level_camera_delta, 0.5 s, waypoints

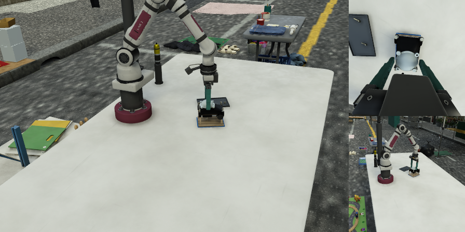R 117 680 1377, -1 100 0, 0 0 -100, 70. Camera 1535, -2 47 88, 100 4 0

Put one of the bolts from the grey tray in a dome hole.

R499467499
